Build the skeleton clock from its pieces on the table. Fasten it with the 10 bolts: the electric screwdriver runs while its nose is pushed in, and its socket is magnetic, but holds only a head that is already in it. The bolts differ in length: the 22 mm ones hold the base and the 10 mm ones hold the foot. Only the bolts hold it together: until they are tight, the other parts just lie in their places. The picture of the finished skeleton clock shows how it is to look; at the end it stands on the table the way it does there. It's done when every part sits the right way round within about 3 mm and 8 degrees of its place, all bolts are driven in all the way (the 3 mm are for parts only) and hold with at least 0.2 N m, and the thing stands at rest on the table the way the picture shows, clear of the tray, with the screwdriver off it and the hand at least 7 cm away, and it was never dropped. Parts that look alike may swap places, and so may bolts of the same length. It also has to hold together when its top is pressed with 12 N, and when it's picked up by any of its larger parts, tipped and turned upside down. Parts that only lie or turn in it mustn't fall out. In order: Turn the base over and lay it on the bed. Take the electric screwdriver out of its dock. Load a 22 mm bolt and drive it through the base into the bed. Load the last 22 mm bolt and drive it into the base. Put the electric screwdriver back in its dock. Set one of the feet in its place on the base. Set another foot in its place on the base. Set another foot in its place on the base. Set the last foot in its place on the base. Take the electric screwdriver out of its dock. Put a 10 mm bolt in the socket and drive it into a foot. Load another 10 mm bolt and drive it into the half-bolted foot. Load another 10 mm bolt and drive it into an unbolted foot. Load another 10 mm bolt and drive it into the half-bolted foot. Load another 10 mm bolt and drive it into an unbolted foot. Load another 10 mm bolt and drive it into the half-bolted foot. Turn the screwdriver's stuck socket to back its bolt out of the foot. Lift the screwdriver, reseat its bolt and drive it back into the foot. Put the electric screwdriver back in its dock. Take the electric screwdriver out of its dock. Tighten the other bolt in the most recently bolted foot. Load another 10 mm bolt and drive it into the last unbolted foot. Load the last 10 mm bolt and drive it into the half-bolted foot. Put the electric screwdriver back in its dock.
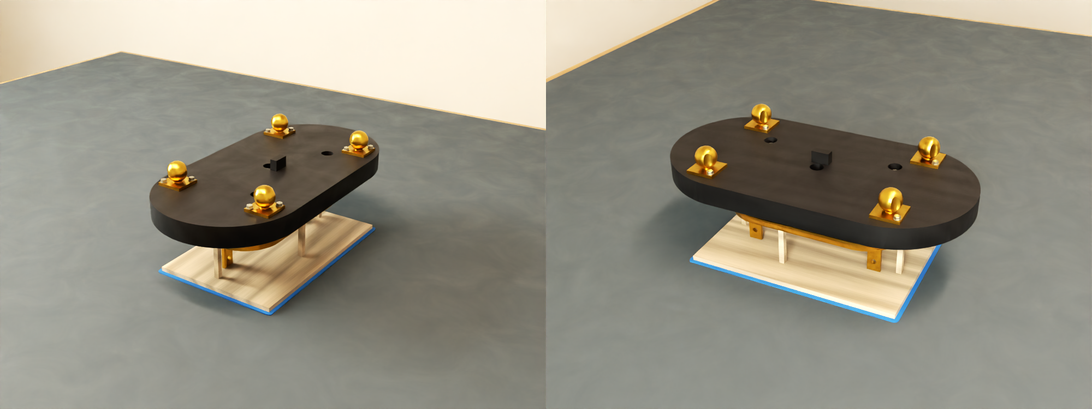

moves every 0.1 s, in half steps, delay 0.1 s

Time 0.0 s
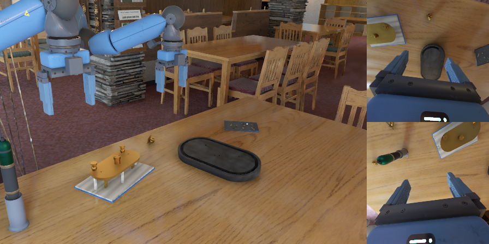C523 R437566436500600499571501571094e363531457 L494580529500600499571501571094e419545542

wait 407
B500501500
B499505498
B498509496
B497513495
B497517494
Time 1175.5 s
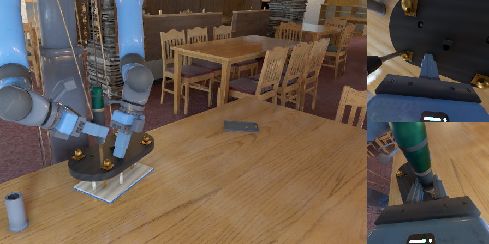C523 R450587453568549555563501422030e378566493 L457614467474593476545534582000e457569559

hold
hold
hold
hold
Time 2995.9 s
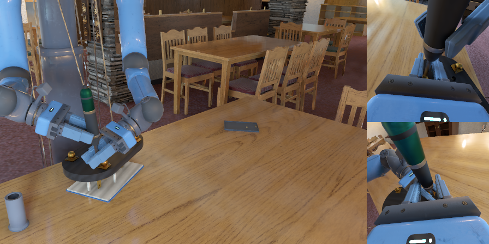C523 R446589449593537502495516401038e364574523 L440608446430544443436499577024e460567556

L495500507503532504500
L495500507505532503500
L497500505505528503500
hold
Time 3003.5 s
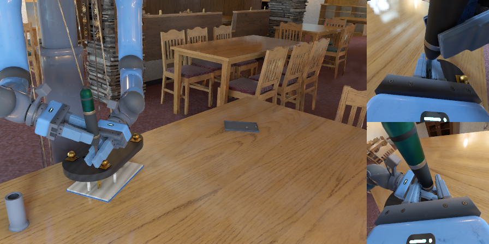C523 R446588449593536503496518402038e365574521 L443608445463545419409501542014e454572570

hold
hold
hold
hold
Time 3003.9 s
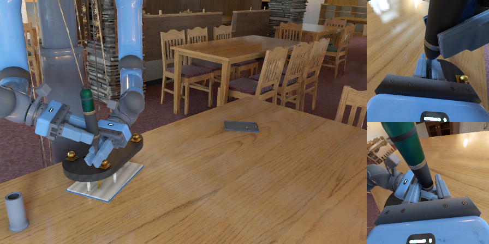C523 R446588449593536503496518402038e365574521 L443608445463545419409501542014e454572570

hold
hold
L499502492500500498514
R501502494500498502500 L499502492500500498510
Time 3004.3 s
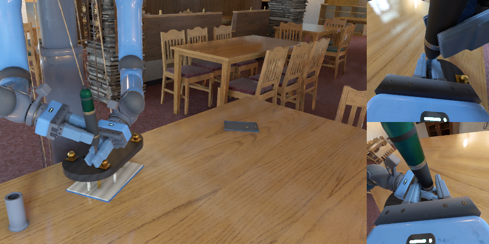C523 R446588449593536503496518402037e365574522 L443608445463545419409502542014e454572570

R501502496500492500500
R501502496500488500500
R501502496498488500500
R502502498498488500500 L498500502500510502500
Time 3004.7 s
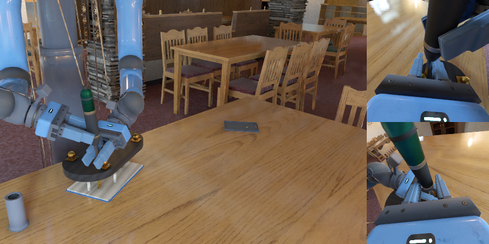C523 R446588449593537509503518402038e366574519 L443608444463545419409502542024e454572570

R502502498498488500500 L495500505503522504500
R502502498498488500500 L492502503503530506500
R502502498498486502500 L492502503503532506500
R501502496500486502500 L492500503503532506500
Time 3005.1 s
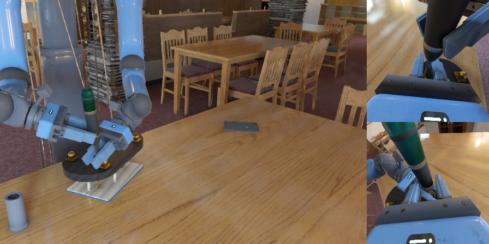C523 R447588449591537517512516402037e367573515 L442608445449544427418499557024e455571566

R502502498500488500500 L493500505503532504500
R502502498498492500500 L495500505503532504500
L495500505503532506500
L497500507505532505500
